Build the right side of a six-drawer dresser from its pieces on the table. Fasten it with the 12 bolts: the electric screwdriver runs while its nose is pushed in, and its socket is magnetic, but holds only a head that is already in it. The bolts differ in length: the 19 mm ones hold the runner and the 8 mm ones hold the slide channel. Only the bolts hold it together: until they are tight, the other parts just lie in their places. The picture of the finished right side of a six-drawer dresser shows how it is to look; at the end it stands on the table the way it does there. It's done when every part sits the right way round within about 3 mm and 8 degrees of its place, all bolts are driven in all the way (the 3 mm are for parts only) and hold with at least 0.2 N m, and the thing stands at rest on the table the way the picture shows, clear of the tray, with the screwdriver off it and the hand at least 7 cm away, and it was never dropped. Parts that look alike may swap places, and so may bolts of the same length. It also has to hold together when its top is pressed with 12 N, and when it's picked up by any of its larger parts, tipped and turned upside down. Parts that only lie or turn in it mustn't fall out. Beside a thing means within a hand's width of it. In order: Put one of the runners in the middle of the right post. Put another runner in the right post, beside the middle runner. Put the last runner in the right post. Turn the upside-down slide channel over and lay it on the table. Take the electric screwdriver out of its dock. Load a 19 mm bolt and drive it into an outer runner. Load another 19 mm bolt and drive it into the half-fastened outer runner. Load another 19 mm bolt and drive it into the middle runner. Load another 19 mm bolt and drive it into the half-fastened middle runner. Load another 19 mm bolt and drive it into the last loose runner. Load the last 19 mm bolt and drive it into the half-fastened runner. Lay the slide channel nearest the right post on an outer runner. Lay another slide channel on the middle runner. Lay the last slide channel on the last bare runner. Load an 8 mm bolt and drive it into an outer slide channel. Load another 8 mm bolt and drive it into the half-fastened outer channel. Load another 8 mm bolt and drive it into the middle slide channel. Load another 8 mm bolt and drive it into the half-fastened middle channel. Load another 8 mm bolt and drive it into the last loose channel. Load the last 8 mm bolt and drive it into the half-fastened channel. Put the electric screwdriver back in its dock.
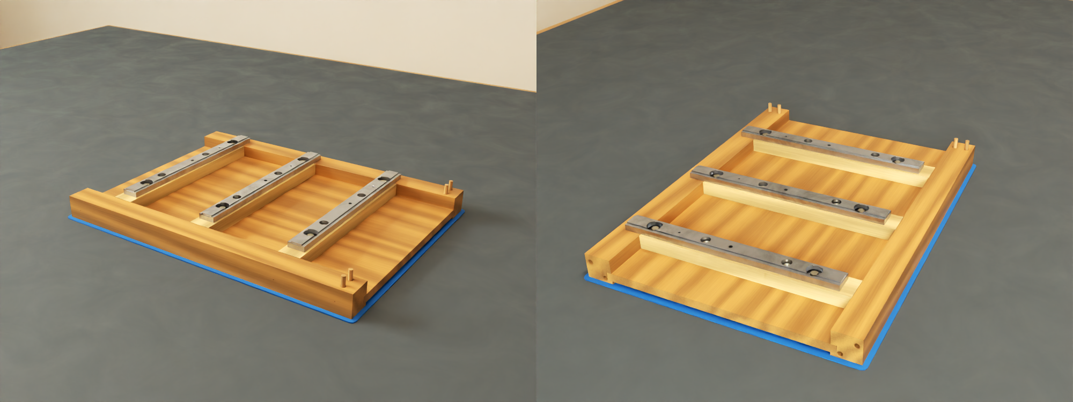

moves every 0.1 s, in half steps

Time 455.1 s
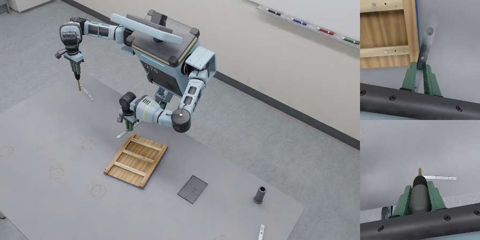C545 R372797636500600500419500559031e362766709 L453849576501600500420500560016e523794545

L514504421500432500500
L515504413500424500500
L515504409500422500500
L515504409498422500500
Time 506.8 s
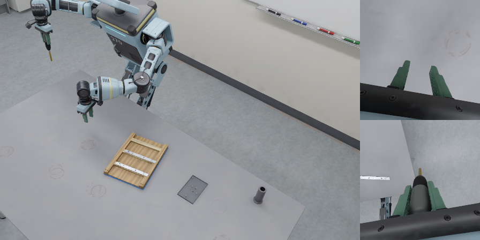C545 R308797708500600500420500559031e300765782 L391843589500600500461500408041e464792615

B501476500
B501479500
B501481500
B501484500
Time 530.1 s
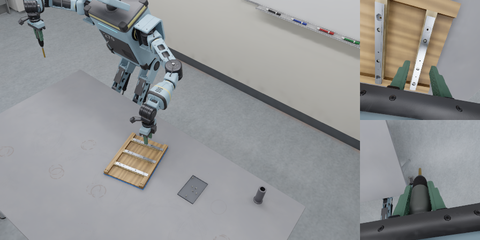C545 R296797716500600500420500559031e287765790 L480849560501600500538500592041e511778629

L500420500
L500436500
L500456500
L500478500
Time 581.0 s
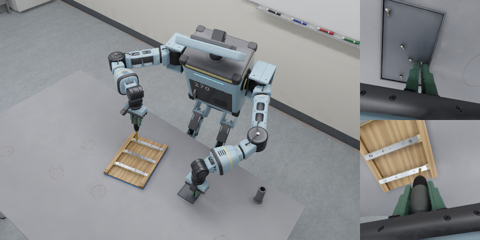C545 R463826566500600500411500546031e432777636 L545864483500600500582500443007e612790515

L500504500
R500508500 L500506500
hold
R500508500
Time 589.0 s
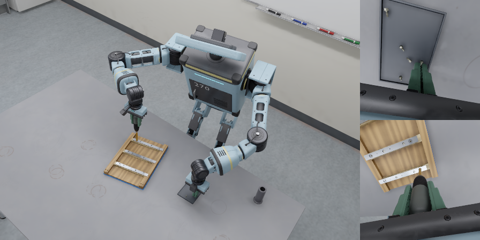C545 R463826566500600500411500546031e432776636 L545865483500600500582500443002e612790516

R500476500 L500494500
R500458500 L500484500
R506452497498500498500 L498470502502496502500
R513452492497500492500 L495456509501490504500
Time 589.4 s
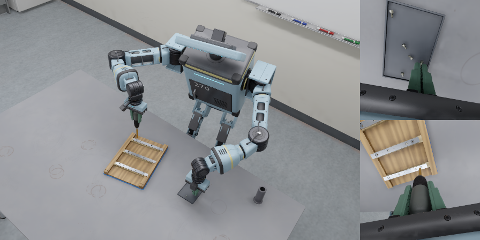C545 R464817565502600499411502546031e431773636 L544861484499600500584501445002e613788515

R522460483494500485500 L487454525505478507500
R535466476490500481500 L477464543510460513500
R544472473489500478500 L467476558516446518500
R548476472487500476500 L463482568522436521500
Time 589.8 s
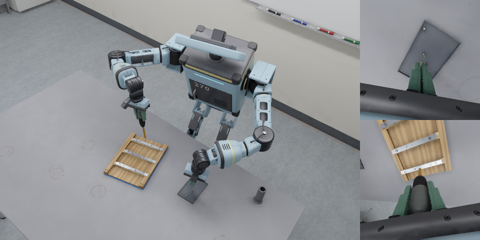C545 R472810560517598492413519546031e432772634 L539853494487599507596514476002e618787514

R548478470485500474500 L458484575526432519500
R548480468485500474500 L458484575528430518500
R548482468487500474500e503506490 L458484575532432516500
R550484468487500474500 L461484574536434515500
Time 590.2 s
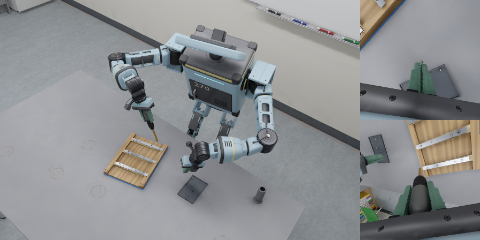C545 R483806553536591482419540543031e433774632 L530849511468593517591526532002e623791515

R548488468487500474500 L462484576541436513500e516520504
R546494471489500476500 L462484576543436511500
R541504475490500483500 L463482572543440509500
R537514480493500489500 L463480568543444507500
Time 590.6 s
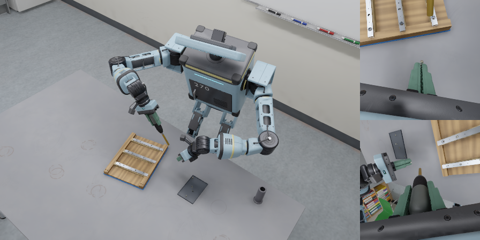C545 R493806547549583474426556539031e434779629 L521846527451583526564514576002e625796516

R526518487497500494500 L469486557538456505500
R515516492 L479490538528470503500
R508510497 L489494521516482502500
L497498508506494501500
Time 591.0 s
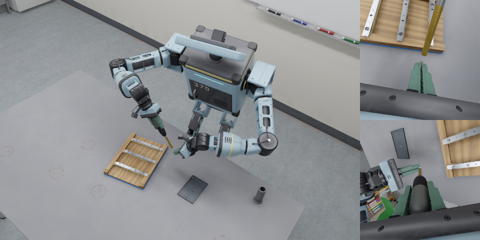C545 R496809545551582474427557538031e435781627 L517844535443577530547500589002e626800518

R500500500
hold
hold
R500498500498500498500
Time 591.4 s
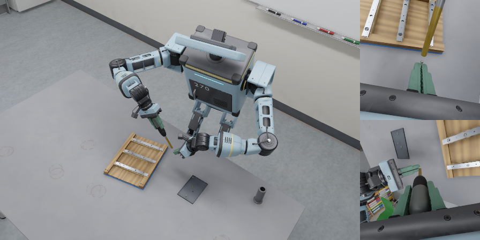C545 R496810545551582474427557538031e435781627 L517844535443577530547500588002e626800518

hold
hold
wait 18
R502504500
R506510497
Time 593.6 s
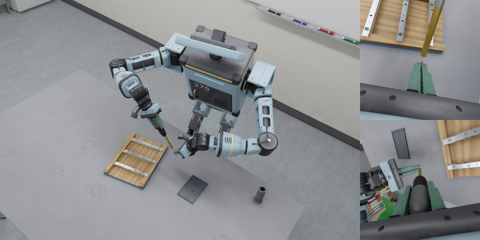C545 R496810545551582473428558538031e435782627 L518844535443577530547500588002e626800518

R508512497
R504506499
R502502500
hold
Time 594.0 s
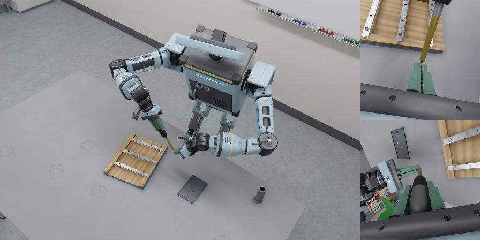C545 R497812545551582473428558538031e435783627 L517844534443577530547500588002e626800518

R502502500
hold
R500500498
R500500498
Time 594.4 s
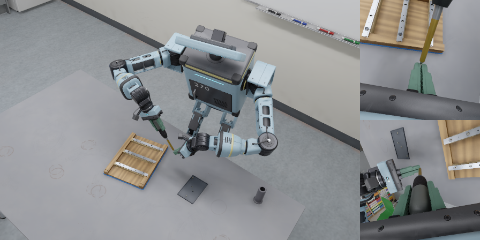C545 R497812545551582473428558538031e435783627 L517844534443577530547500588002e626800518

R500500498498496502500
R500500498494490503500
R502500498489482507500
R504498499485476508500
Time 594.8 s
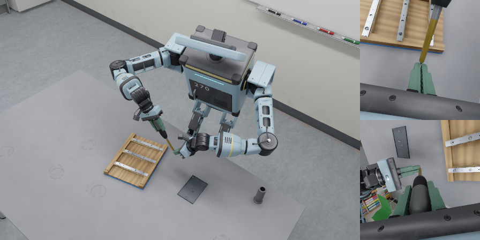C545 R497812544551582474424557530031e435783626 L518844534444577530547500588002e626800518

R504498500481470510500e500496498
R504500502478466511500
R501502504476462511500
R500504504474458513500
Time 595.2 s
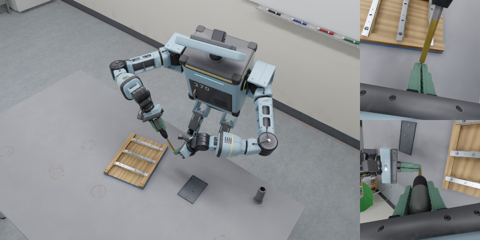C545 R498812544551582473415553499031e435783626 L518844534444577530547500588002e626800518

R498504500472454515500
R498502498472452515500
R499500496470452516500 L500498500
R500498496468450518500
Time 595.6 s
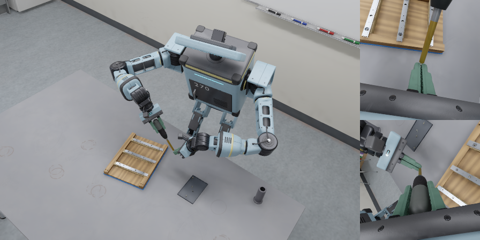C545 R498813544552581474418539458031e436785626 L517844534444577530547500588001e626800518

R502496496468448518500
R504498499468450516500
R504498500466448516500
R504500502464446518500e500500504
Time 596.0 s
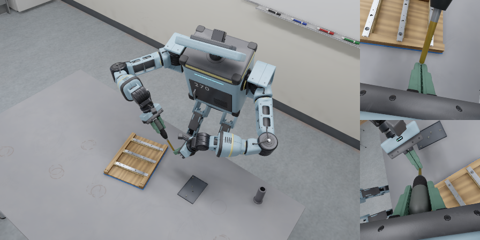C545 R498813544551582474439514422031e436786625 L518844534444577530547500588001e626800517

R502500502464444518500
R500500500466444516500
R500502500466444516500
R502500500466444518500
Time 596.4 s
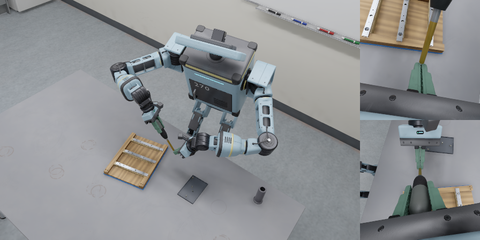C545 R498813544551582474477484404031e436787626 L517844535444577530547500588001e626799518

R502500500474460513500
R502500500489482505500
hold
hold
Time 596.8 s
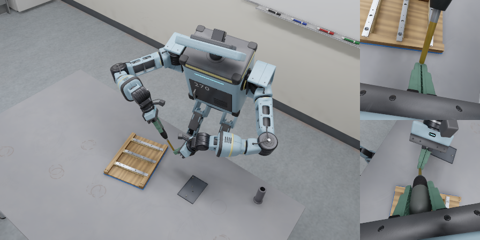C545 R498813544551582474497472404031e437787625 L518844535444577530547500588001e626799518

hold
hold
hold
hold
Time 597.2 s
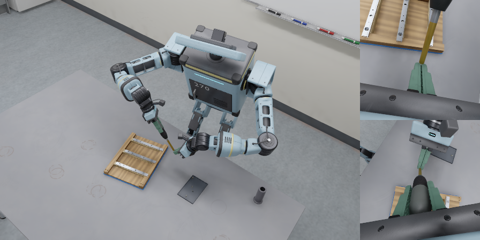C545 R498813544551582474496472404031e437787625 L517844535444577530547500588001e626799518

hold
hold
hold
hold
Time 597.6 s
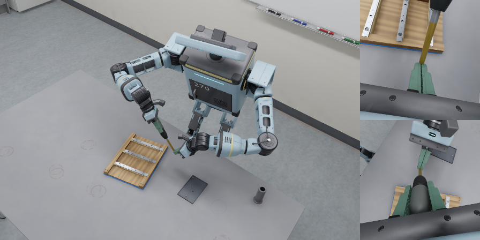C545 R498813544551582474496472404031e437787625 L517844535444577530547500588001e625799518

hold
hold
hold
hold
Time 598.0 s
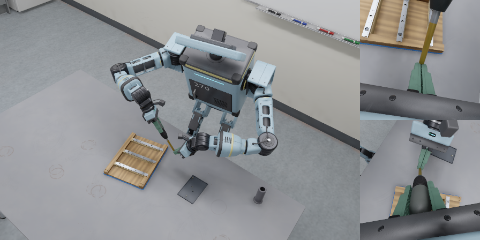C545 R498813544551582474496472404031e437787625 L517844535444577530547500588001e625799518

hold
hold
hold
hold
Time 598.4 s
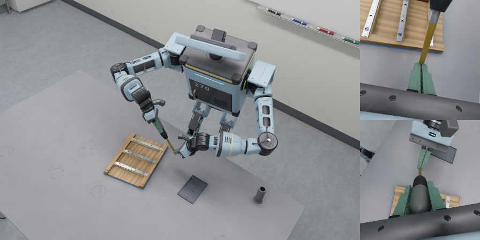C545 R498813544551582474496472404031e437787625 L517844535444577530547500588002e626799518

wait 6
L500500500500500502514
L500502500500500502510
hold
hold
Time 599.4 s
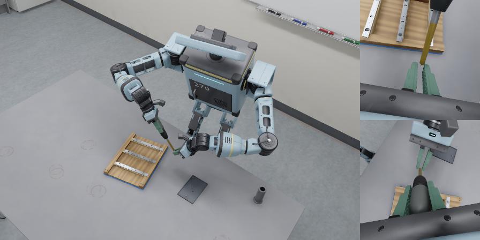C545 R498813544552582474496472404031e437787625 L517844535443576530547500588012e626800518

hold
R498494500
R496492501 L502502500
R491486505500502500500 L506506497
R489482509502506500500 L509512491496502498500
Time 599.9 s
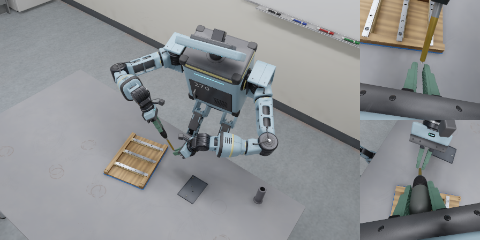C545 R497811545551582474496472404031e436787626 L518844534443576530547500588012e626800518

R489482509512516499500 L515514480489510495500
R491488509524530499500 L522518466479522491500
R495494507532546500500 L531520447469532488500
R497502508538560503500 L536520434462542485500
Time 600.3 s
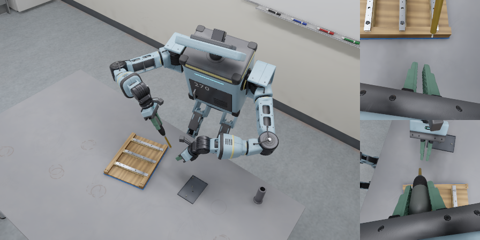C545 R495809547546586477474488404031e436783625 L523848527452584526560510579012e626797517

R497506508540568503500e502472480 L541520426460548481500
R499506508540570503500 L543522427463552477500
R499506510538572505500 L543520427465554476500
R499506508533574508500 L541518426469554476500
